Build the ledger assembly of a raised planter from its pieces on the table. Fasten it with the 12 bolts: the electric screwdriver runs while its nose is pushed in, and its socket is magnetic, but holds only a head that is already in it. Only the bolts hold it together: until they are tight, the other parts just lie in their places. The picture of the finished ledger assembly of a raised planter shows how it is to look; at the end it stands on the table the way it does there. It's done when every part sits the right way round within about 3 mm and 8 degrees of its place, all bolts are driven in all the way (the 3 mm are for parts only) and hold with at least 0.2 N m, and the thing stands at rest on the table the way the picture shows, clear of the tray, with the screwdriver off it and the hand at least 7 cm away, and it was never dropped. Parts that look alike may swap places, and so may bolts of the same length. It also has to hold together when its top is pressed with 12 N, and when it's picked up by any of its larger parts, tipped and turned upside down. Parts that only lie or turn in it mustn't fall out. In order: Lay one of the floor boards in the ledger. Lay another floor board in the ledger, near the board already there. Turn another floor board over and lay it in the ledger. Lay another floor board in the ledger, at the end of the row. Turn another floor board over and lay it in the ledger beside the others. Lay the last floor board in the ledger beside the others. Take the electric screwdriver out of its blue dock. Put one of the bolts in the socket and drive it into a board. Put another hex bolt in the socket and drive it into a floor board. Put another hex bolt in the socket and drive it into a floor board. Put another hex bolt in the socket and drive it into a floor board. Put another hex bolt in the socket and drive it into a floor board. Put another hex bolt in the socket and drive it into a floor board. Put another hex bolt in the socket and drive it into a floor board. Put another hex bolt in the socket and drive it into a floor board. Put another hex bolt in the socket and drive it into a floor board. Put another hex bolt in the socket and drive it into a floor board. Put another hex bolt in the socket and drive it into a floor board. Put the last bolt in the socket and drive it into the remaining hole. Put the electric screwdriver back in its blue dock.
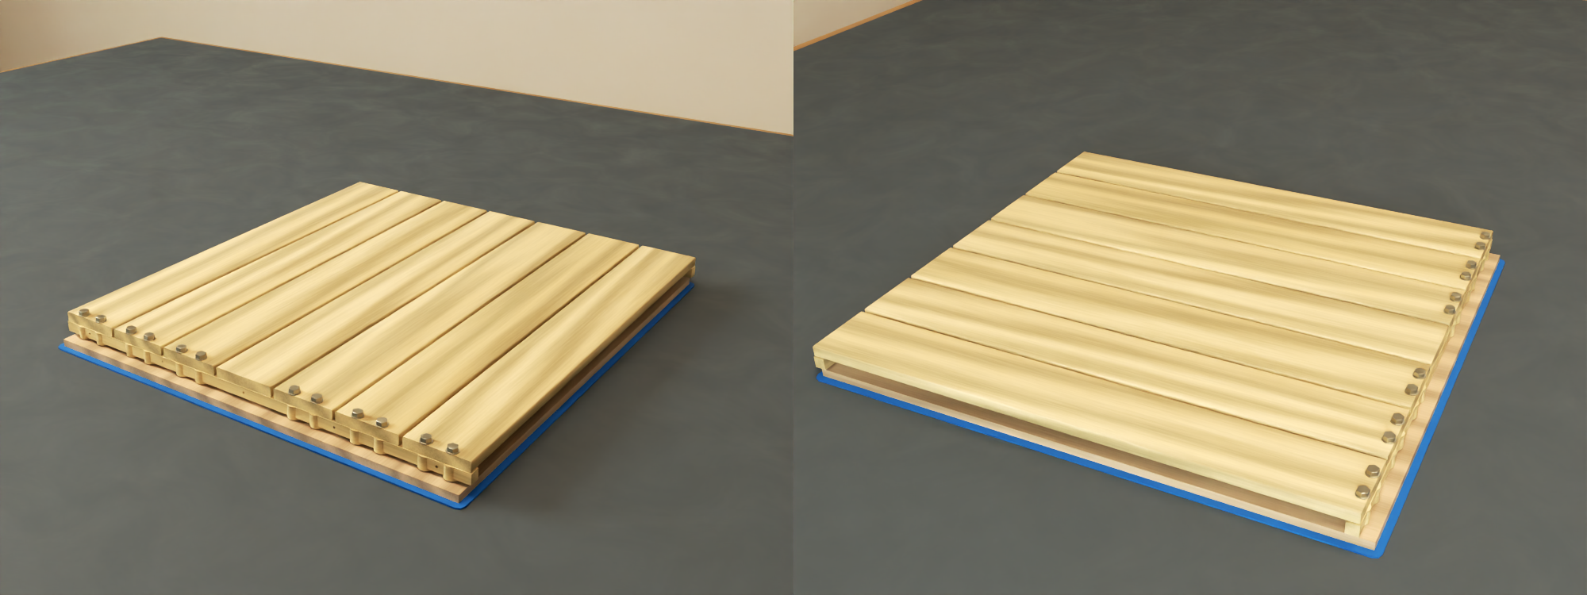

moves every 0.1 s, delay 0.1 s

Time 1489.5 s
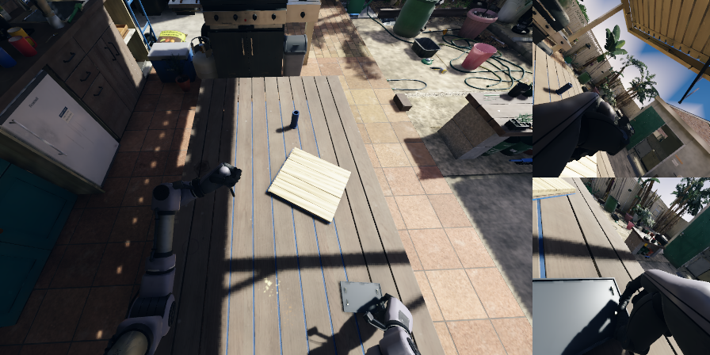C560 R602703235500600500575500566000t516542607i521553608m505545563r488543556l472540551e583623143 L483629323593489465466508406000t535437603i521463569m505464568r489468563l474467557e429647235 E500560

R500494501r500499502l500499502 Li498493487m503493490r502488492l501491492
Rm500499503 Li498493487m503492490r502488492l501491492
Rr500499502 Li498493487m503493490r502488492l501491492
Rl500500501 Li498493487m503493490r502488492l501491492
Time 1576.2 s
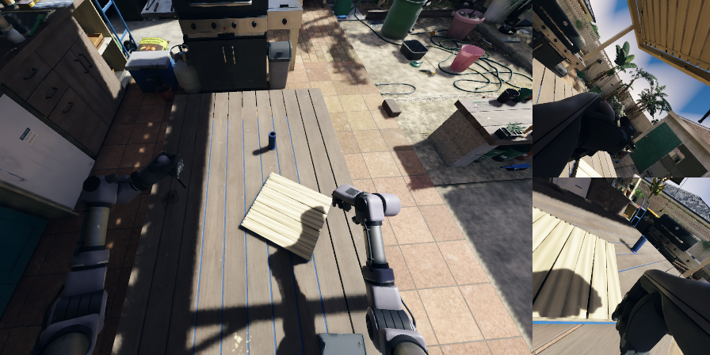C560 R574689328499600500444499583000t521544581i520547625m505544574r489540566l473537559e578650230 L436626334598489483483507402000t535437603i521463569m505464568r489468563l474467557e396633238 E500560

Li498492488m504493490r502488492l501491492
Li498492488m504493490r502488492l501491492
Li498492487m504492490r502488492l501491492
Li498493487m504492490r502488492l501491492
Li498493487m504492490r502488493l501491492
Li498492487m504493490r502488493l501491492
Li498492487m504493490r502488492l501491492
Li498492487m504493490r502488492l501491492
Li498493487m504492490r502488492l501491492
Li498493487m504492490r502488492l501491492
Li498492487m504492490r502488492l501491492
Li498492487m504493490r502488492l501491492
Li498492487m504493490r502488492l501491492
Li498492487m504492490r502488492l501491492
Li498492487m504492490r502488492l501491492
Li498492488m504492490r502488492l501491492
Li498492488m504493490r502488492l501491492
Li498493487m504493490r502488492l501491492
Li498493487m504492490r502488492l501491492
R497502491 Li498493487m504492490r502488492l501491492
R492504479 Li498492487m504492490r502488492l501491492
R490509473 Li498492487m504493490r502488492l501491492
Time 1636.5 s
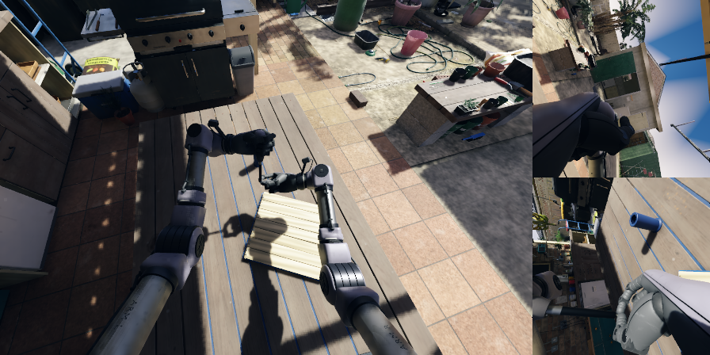C561 R494654330410479462459570558000t516541608i521552609m505544566r488542559l473539553e548640250 L505606334564464432424484437000t535437603i521463569m505464568r489468563l474467557e449621270 E500560

Li497492487m504493490r502488492l501491492
Li497492487m504493490r502488492l501491492
Li497492487m504492490r502488492l501491492
Li497492487m504492490r502488492l501491492
Rt501502499 Li497492487m504492490r502488492l501491492
Li497492487m504493490r502488492l501491492
Li497492487m504493490r502488492l501491492
Li497492487m504492490r502488492l501491492
Li497492487m504492490r502488492l501491492
Li497492487m504492490r502488492l501491492
Li497492487m504493490r502488493l501491492
Li497492487m504493490r502488493l501491492
Li497492487m504493490r502488492l501491492
Li497492487m504492490r502488492l501491492
Li497492487m504492490r502488492l501491492
Li497492487m504492490r502488492l501491492
Li497492487m504493490r502488492l501492492
Li497492487m504493490r502488492l501492492
Li497492487m504493490r502488492l501492491
Li497492488m504492490r502488492l501491492
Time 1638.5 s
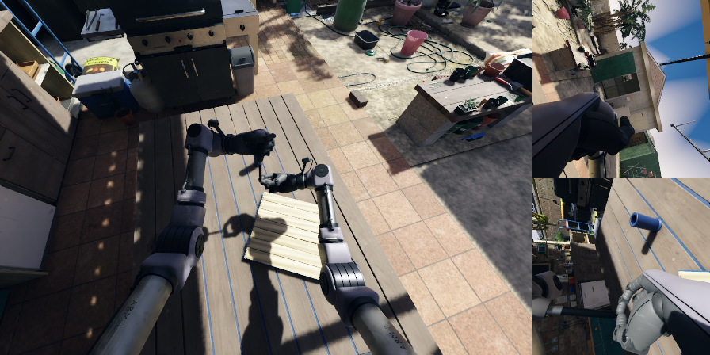C561 R494654330410479462459570558000t516540608i521551609m505544566r488542559l473539553e548639250 L505606334564464432424484437000t535437603i521463569m505464568r489468563l474467557e449621270 E500560

Li497492488m504492490r502488492l501491492
Li497492488m504492490r502488492l501491492
Li497492487m504493490r502488492l501491492
Li497492487m504493490r502488492l501491492
R500500500i500497498 Li497492487m504492490r502488492l501491492
Rt500501500i500499500 Li497492487m504492490r502488492l501491492
Rt500499500i500501500 Li497492488m504492490r502488492l501491492
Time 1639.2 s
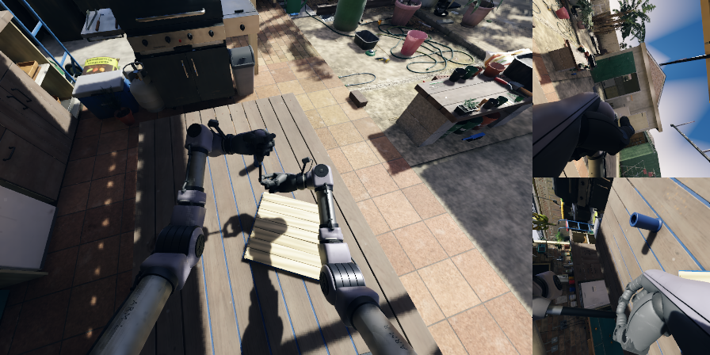C561 R494654329410479462459570558000t516540608i521552609m505544566r488542559l473539553e548640250 L505606334564464432424484437000t535437603i521463569m505464568r489468563l474467557e449621270 E500560

Li497492488m504493490r502488492l501491492
Rt500498500i500502500 Li497492487m504493490r502488493l501491492
Rt500498500 Li497492487m504492490r502488493l501491492
Rt500496500i500504500 Li497492487m504492490r502488492l501491492
Rt500495500i500506500m500500504r500499503l500499503 Li497492487m504492490r502488492l501491492
Rm500500506r500499505l500499504 Li497492487m504493490r502488492l501491492
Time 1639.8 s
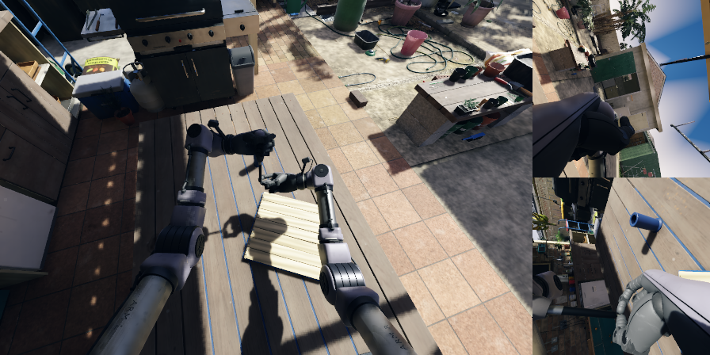C561 R494654329410479462459570558000t516538608i521554610m505544566r488542559l473539553e548640250 L505607334564464432424484437000t535437603i521463569m505464568r489468563l474467557e449621270 E500560

Rt500498500m500500506r500499505l500499505 Li497492487m504493490r502488492l501491492
R501501501t500499500m500500504r500500504 Li497492487m504492490r502488492l501491492
R505503501t500498500i500502500m500500503r500500503l500500502 Li497492487m504492490r502488492l501491492
R512505502l500500501 Li497492487m504492490r502488493l501491492
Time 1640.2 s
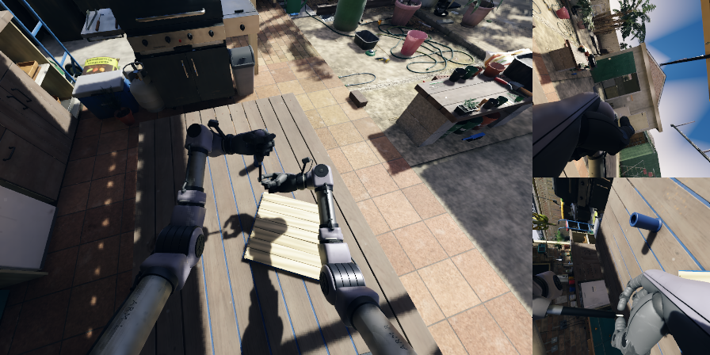C561 R494654330410479462459570558003t515534608i522559610m505544572r489540564l473538558e548639250 L505606334564464432424484437000t535437603i521463569m505464568r489468563l474467557e449621270 E500560

R525507501l500500501 Li497492487m504493490r502488493l501491492
R535509502502499498500 Li497492487m504493490r502488492l501491492
R536510504506498495500 Li497492487m504493490r502488492l501491492
R532510508509496492500 L500503501501499501500i497492487m504492490r502488492l501491492
